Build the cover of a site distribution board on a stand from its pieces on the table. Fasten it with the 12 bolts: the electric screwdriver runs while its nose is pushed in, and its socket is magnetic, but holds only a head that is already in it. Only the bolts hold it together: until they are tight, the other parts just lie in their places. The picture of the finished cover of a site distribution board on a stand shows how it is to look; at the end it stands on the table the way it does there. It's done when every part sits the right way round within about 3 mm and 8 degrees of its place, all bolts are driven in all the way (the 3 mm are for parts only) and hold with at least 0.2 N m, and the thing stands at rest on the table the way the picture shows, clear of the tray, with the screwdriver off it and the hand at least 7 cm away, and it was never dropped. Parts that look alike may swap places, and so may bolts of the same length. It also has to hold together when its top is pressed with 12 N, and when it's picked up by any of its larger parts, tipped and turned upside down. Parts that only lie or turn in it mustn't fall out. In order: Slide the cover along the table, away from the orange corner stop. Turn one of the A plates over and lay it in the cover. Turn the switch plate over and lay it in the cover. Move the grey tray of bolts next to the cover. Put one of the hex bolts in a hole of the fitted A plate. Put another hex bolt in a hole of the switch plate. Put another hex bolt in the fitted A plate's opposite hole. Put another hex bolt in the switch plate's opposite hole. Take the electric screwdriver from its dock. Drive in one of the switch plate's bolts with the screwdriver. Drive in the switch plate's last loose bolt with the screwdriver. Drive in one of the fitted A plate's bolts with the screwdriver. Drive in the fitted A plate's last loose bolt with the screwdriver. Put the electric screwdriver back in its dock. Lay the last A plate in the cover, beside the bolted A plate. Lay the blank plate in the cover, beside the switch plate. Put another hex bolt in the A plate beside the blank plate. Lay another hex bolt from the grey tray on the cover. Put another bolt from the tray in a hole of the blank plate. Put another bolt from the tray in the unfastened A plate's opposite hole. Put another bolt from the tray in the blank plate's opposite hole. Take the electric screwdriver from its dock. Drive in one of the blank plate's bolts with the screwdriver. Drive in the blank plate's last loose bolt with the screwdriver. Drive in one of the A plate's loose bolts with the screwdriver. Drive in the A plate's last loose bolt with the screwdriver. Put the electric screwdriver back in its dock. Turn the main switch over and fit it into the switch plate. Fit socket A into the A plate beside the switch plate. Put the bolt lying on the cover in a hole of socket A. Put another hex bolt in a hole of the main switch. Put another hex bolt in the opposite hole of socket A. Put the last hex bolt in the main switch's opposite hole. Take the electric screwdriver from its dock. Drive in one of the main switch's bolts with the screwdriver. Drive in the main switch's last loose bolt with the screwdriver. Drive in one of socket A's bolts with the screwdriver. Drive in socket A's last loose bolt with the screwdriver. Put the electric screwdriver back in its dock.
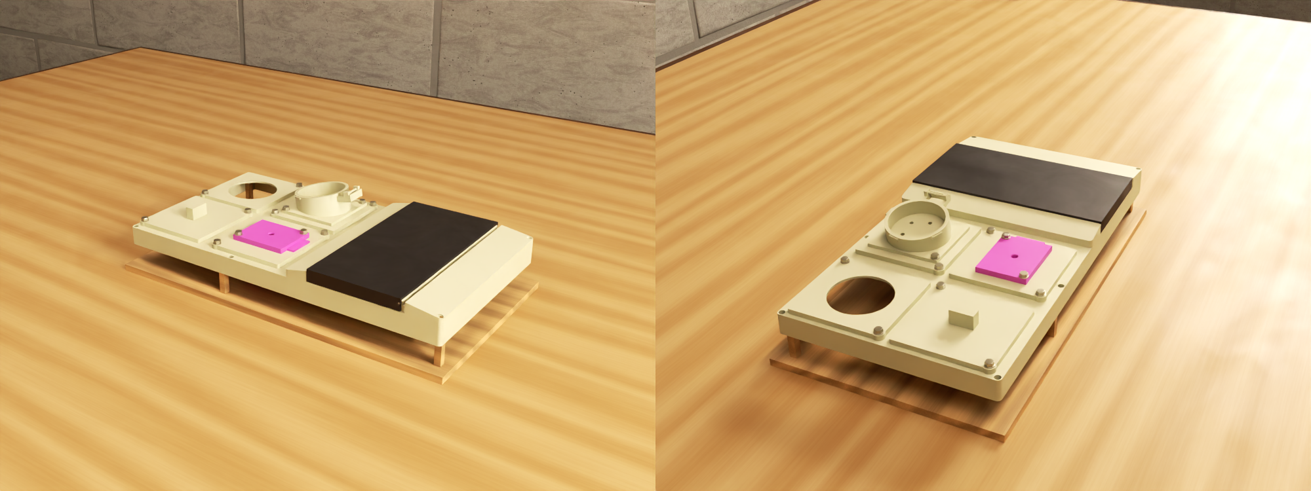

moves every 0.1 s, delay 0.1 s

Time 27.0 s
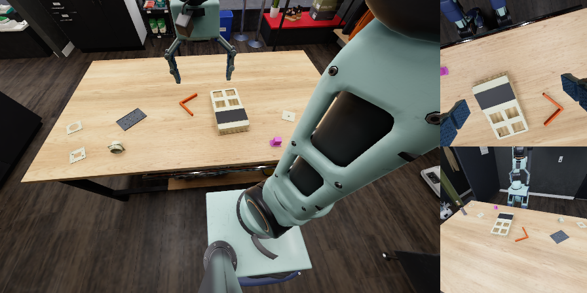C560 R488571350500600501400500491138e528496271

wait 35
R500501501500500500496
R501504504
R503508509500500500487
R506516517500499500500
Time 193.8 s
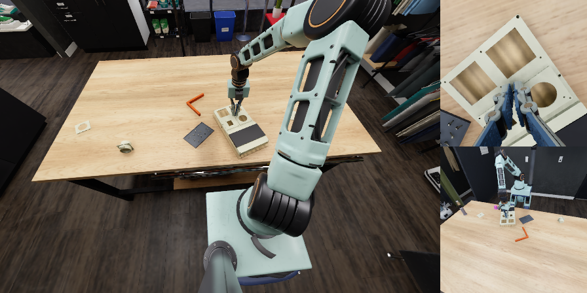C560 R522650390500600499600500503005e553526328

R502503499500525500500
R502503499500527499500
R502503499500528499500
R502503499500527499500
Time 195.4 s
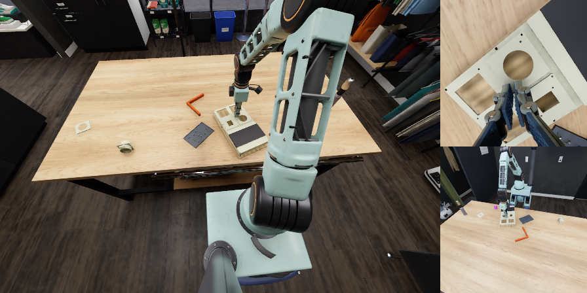C560 R523650388499600501499501400005e539520325

R500504497499528500500
R499503497499528500500
R499503497499527499500
R499503497499527499500
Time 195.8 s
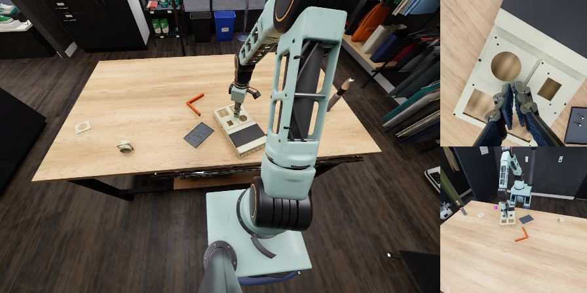C560 R523650387499600501459500409005e536519324

R499504497499528500500
R499504497500528500500
R498504498500528500500
R498504498499528500500
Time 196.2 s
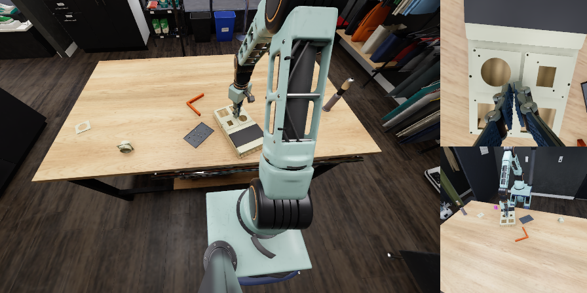C560 R523650387499600501430500429005e531518324

R498503498499527500500
R498504498499527500500
R498504499499527500500
R498504499499527500500
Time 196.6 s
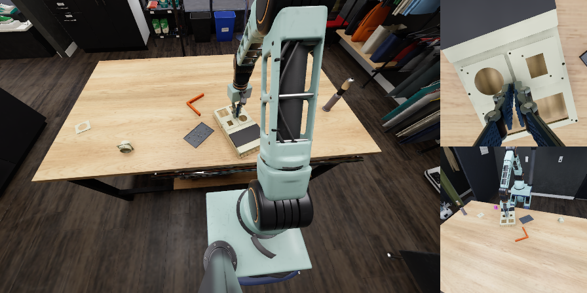C560 R522650387500600501405500468005e527518323

R498503499499527500500
R498504499500528500500
R498504499500528500500
R498504500499527500500
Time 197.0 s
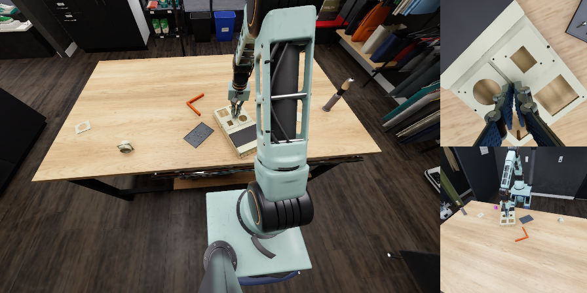C560 R521650387500600501400500509005e523518323

R498504500499527500500
R498504500499527500500
R498504500500528500500
R498504501500528500500
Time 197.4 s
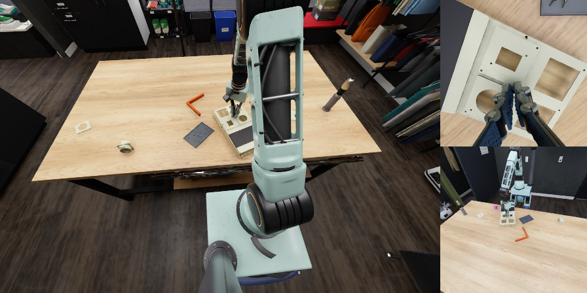C560 R521650387500600501410500543005e519519323

R498504501500528500500
R498504501499527500500
R499504501499527500500
R499504501500527500500
